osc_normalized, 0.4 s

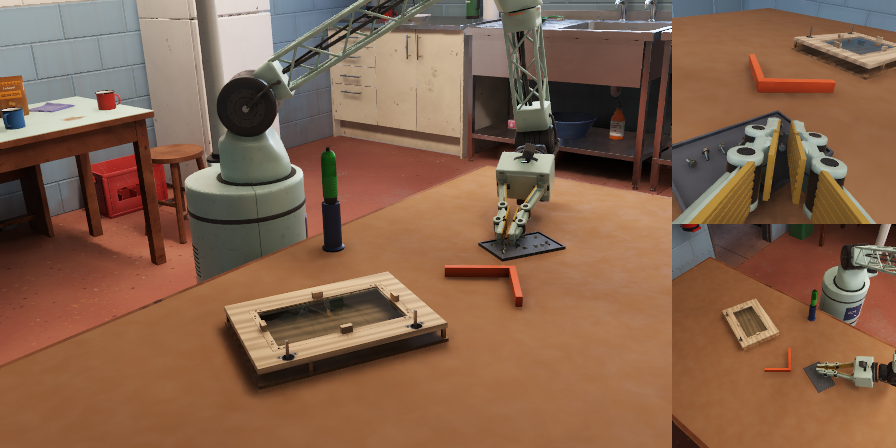R 468 -450 27, -63 -70 -34, -74 67 0, 10. Base. Camera -254 -1656 574, 26 90 -35, 95 -30 -5

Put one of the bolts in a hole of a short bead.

[-0.001, 0.000, 0.006, 0.000, 0.000, 0.000, 1.00, 0.000, 0.000, 0.000]
